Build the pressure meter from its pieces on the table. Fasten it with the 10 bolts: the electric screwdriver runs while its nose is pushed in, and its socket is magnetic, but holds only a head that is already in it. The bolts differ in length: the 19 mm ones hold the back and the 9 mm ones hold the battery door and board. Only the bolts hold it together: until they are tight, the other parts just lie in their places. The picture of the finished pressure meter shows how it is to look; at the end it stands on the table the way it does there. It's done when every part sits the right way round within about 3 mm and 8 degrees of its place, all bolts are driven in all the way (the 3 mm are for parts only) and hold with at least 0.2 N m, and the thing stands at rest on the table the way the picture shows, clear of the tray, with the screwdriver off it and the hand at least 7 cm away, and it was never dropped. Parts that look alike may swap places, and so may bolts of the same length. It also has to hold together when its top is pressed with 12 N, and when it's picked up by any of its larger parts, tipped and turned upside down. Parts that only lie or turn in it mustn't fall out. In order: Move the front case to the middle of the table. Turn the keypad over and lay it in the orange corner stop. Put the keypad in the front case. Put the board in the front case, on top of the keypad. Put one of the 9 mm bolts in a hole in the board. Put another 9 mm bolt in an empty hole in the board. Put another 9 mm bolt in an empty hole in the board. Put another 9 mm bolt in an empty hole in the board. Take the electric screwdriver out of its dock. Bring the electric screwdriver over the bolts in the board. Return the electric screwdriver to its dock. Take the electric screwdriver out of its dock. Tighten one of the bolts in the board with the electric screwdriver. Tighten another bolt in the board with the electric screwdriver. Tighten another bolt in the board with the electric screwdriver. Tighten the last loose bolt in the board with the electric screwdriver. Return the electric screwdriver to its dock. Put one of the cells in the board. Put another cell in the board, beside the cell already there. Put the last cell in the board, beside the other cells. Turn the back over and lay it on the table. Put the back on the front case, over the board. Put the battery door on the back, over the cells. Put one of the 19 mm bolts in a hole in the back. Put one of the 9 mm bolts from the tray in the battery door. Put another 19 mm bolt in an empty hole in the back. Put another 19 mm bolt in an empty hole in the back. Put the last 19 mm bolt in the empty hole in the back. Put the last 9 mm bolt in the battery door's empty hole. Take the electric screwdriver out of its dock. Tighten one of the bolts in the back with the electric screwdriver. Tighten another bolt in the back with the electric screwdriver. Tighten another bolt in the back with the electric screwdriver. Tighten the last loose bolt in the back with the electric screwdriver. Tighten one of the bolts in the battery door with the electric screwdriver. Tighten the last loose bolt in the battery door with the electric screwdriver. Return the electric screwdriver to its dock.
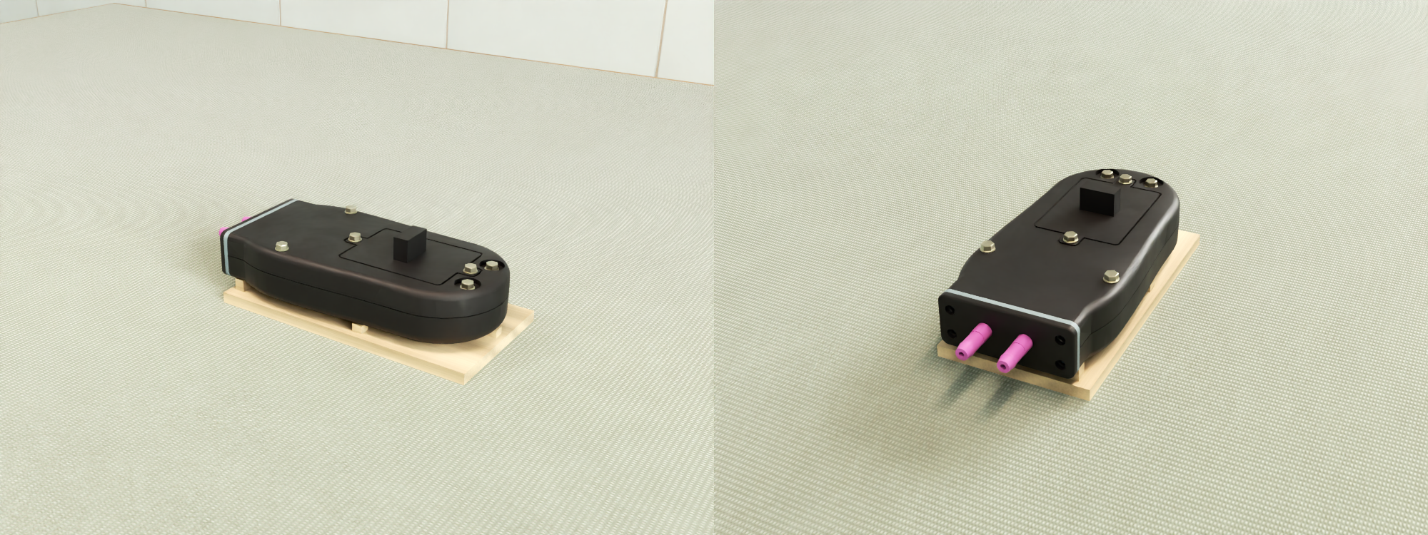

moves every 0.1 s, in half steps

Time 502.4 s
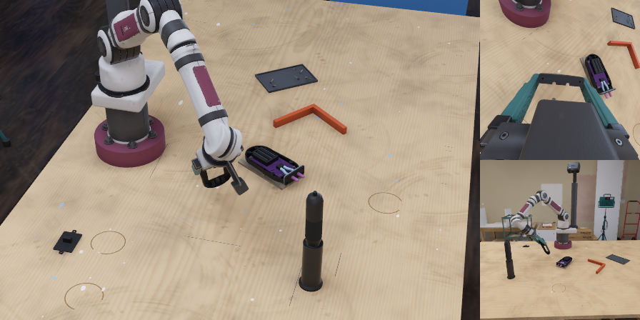C538 R485764586492571570593480530073

R524530518520550525500
R521534514525548526500
R514534512522542525500
R507534508519532519500
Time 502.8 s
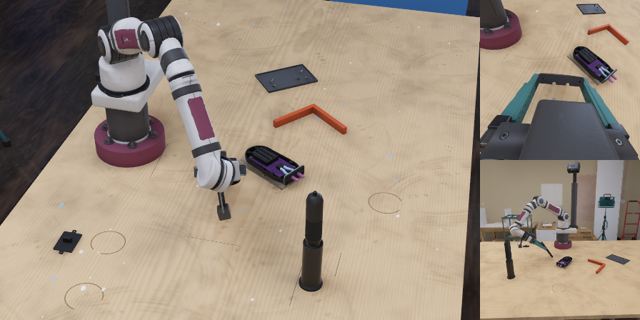C538 R489771589505558581600496496073

R503530501512520511500
R500520492
R498514486
R497518484498500501500
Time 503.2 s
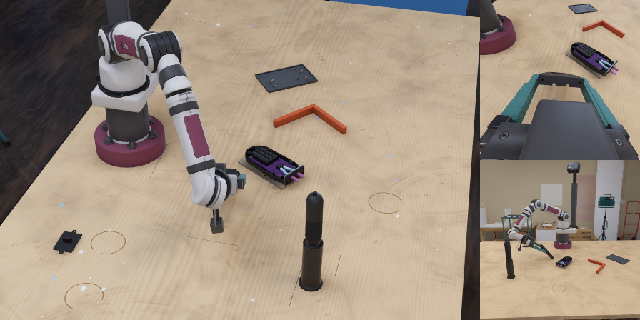C538 R489775587509554584599500490073

R498522482
R498526482
R499528484
R500530487
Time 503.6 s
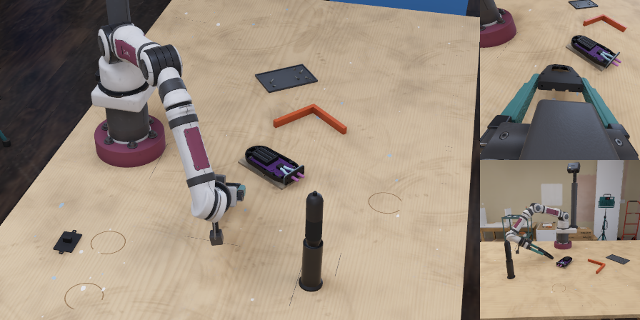C538 R488779583508554584599500490074

R498530488
R498530486
R496530487
R496530489
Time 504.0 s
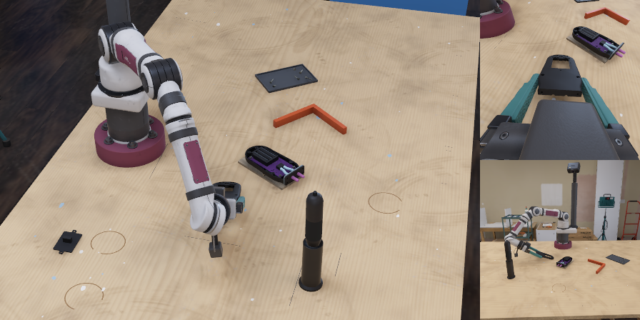C538 R488785581509554584599500489074

R497530490
R499530490
R500526492
R501524496
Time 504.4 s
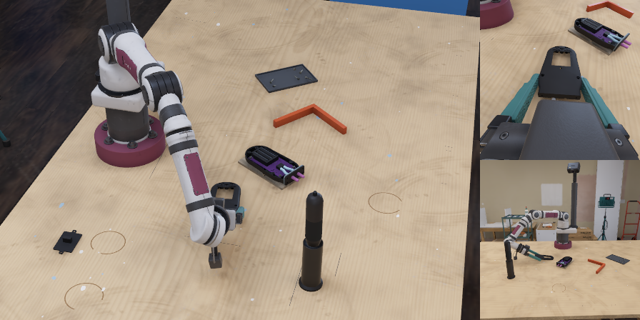C538 R488791579509554584599500490073

R499518498
R499510498
R499504498498500501514
hold
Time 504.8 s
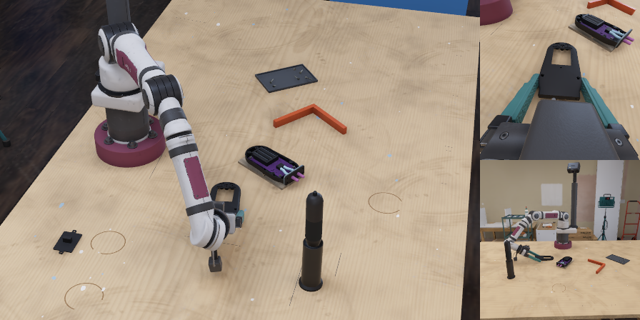C538 R487793579509554584599500490077

hold
hold
hold
hold
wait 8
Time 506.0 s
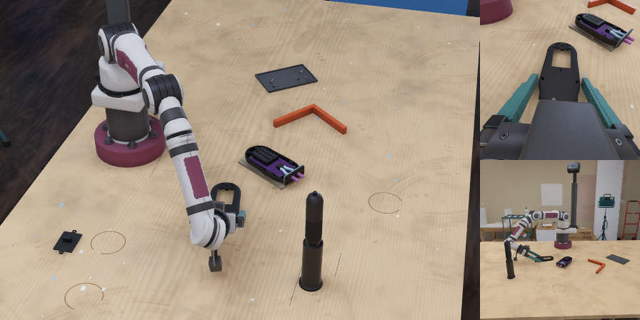C538 R487793579508555583599500490080

R500490500496492499500
R497478499494482500500
R493474498489466499500
R492480500485454500500
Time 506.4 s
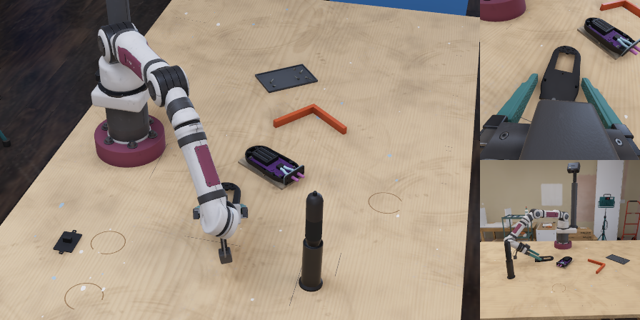C538 R487789578495560580600499507080

R490486503483444499500
R491490505482442497500
R493492504483442493500
R495492504485442492500
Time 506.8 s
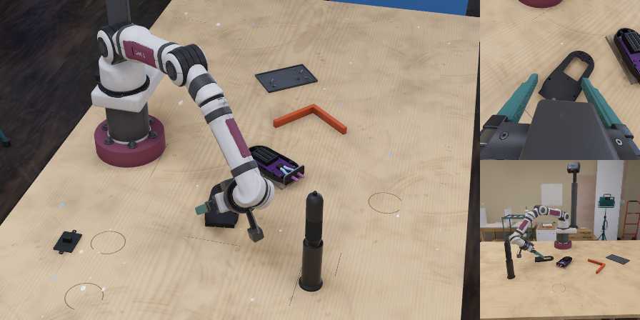C538 R485786579467570563588499547080

R495494504485444492500
R497496503486444490500
R499496503488442487500
R499494503488442487500
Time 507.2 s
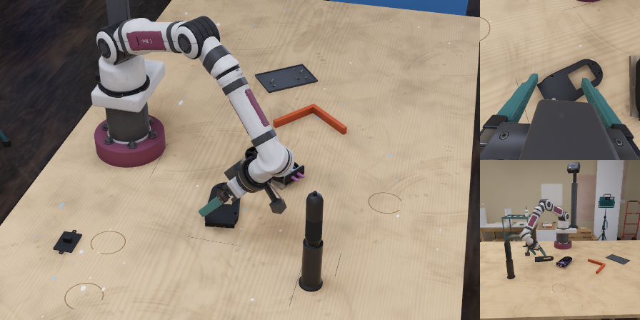C538 R485785580451578538561499579080

R499494503489444485500
R501494504491444484500
R503494503493444483500
R504494505495444485500
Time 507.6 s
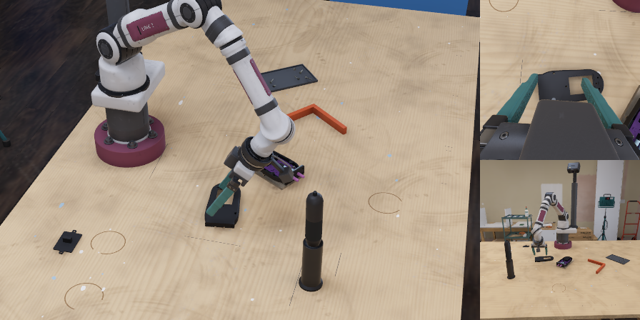C538 R485784581451586512524500597080

R506494505499444484500
R506496505501444483500
R506496505500444481500
R508496506503444482500
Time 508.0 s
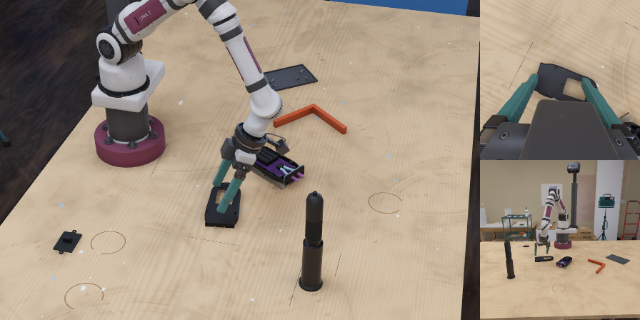C538 R486783582461592493482500598080

R509494508505444484500
R507494510507444483500
R506496513507444483500
R506496513510444484500
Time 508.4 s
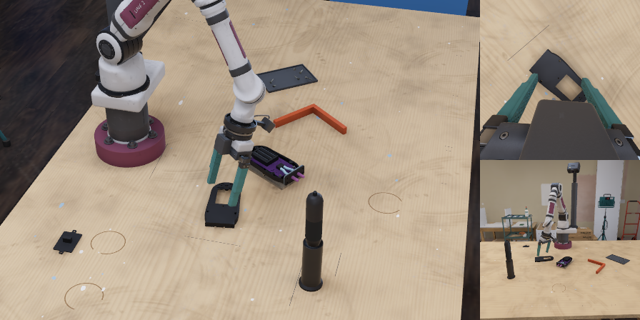C538 R487782585478596485444500583080

R506496513512444486500
R505496515513446488500
R505498515514448490500
R504498513512452492500
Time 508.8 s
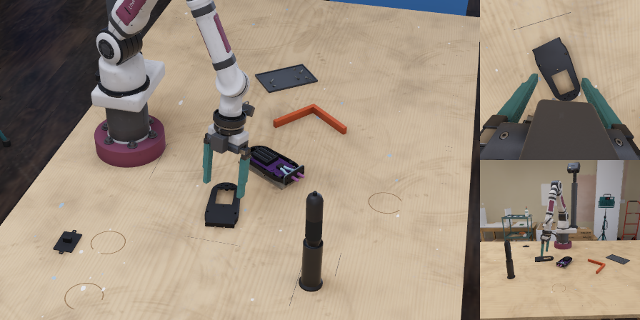C538 R488782588492599488416500555080

R502498514513456494500
R501498516513458494500
R503500516513460496500
R502502514511460496500
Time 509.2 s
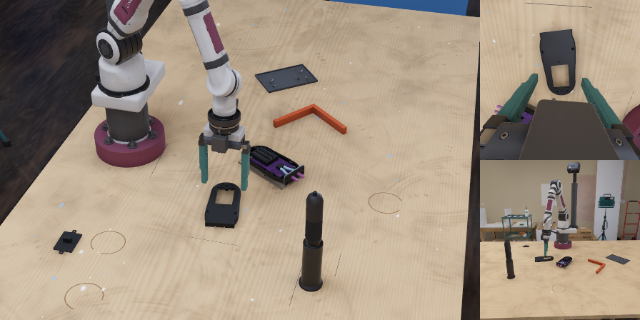C538 R489781591498600495404500527080

R501510510512464498500
R500520506510470499500
R501518502506482498500
R500508500
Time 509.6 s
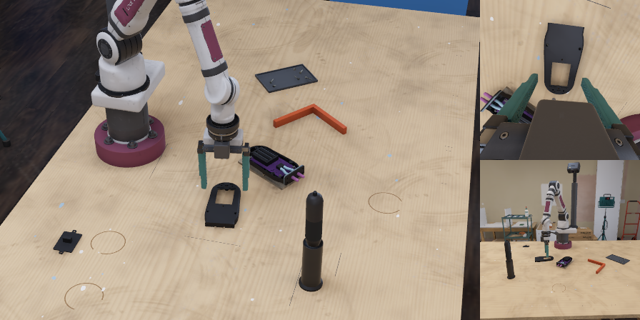C538 R489784592500600500400500509080

hold
hold
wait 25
R501508502501500502500
R500520508501502502500
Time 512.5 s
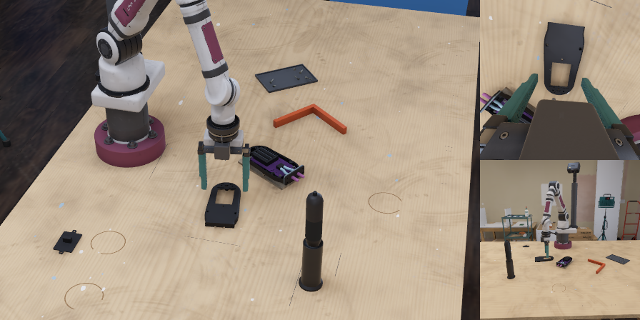C538 R489786592499600500400499510080

R500528508500504500500
R500528506
R499524503
R500520500
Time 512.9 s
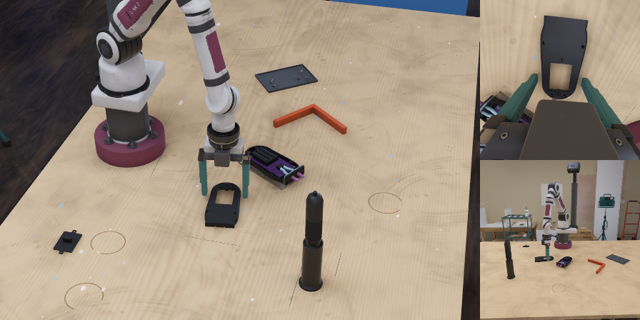C538 R489791594499600500401499511080

R500516500
hold
R500504500500500500460
R500500500500500500460
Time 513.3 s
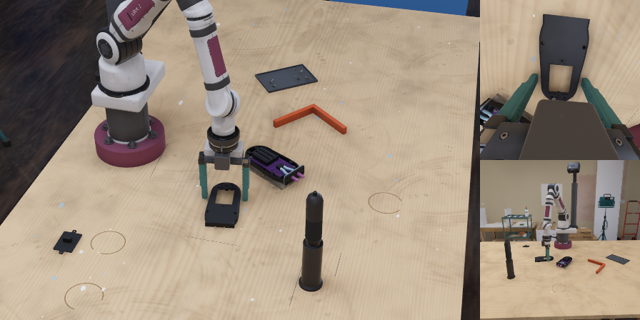C538 R489793594499600501401499511080

R500500500500500500460
hold
R500500500500500500490
R500500500500500500490
R500500500500500500490
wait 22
R500494500
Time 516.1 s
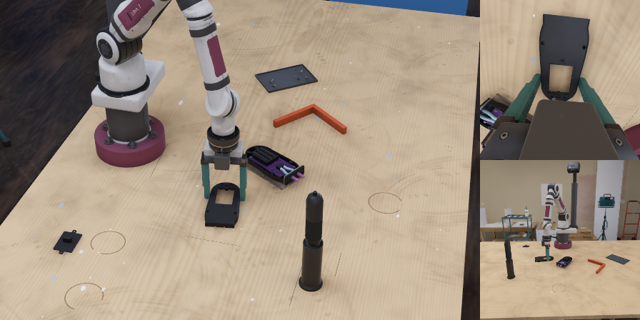C538 R489793594500600500401500511068

R497474499500494500500
R502458506500484500500
R518454524501466502500
R532460542501450502500
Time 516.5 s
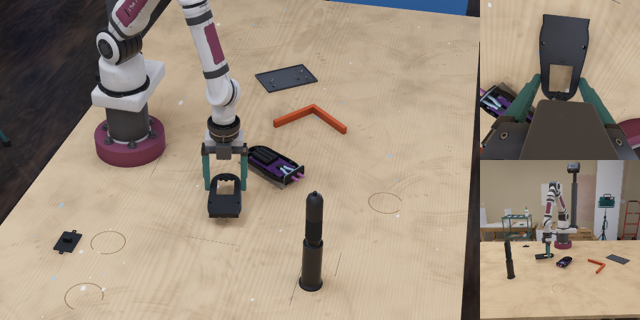C538 R490786595499600500400499499068

R534472550502442499500
R529482554502440499500
R528484558503440501500
R527484559502442499500
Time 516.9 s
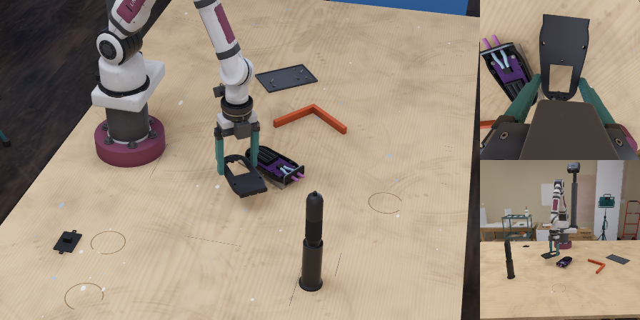C538 R496781606499600499409498458068

R524488557502450499500
R522496552502458499500
R525506540502472499500
R523512526502486499500
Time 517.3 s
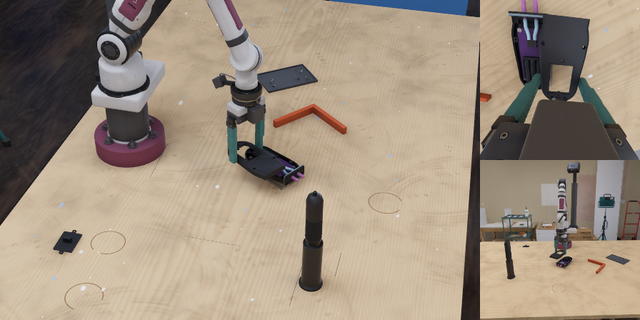C538 R501780616499600499426498433068

hold
R503502503502498499500
hold
hold
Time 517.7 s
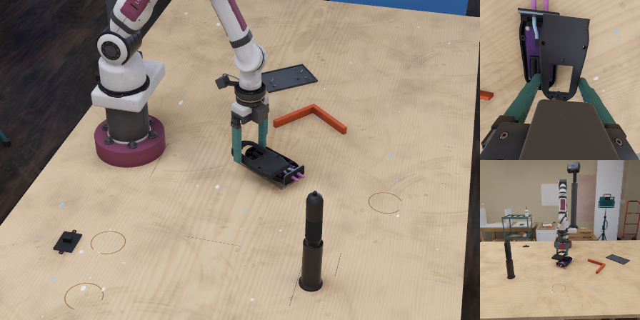C538 R503781618499600500428499431068

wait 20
R506500505
R517502514
R525502521499500498500
R527502527
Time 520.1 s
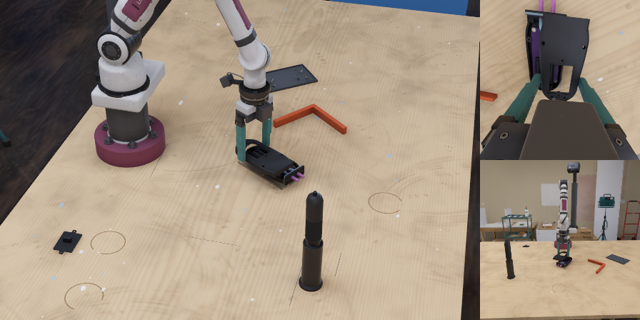C538 R506781620499600500428499431068

R525502526
R519506521
R515508514
R509510508
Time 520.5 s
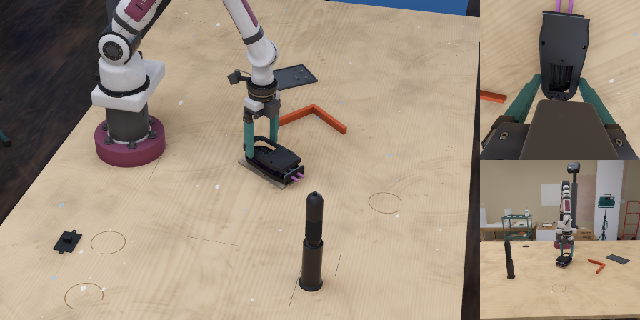C538 R510782625499600500428499431068

R503512503
R501514502
R500512500
hold
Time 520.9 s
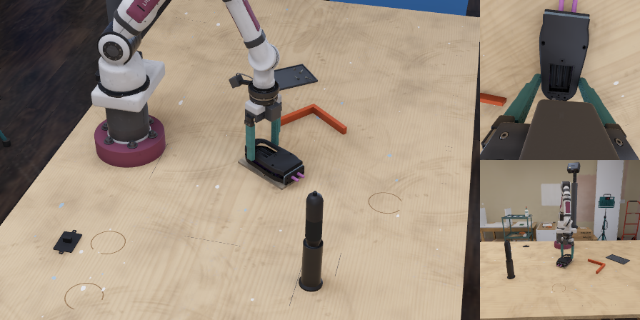C538 R510785625500600500428500431068

hold
hold
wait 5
R502504499
R503506497
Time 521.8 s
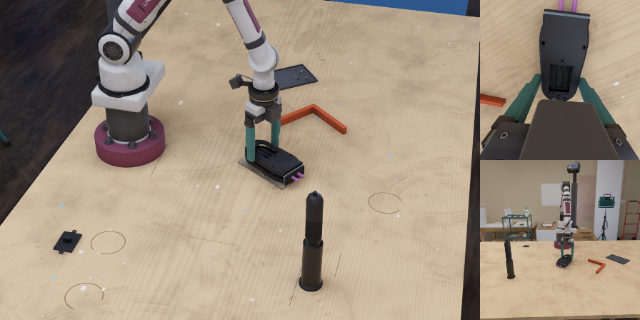C538 R510785625499600500428500431068

R503504497
R503502497
hold
R501502497
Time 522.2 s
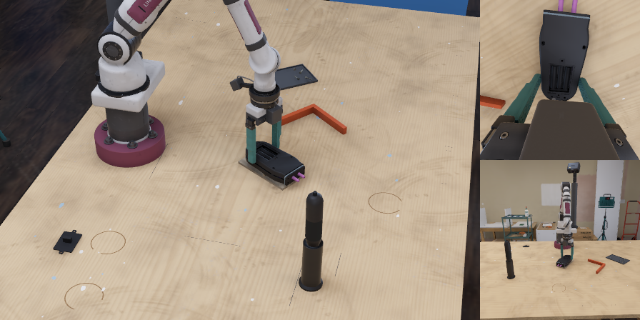C538 R511786625500600500428500431068

R499504498
R499504498
R500504500
hold
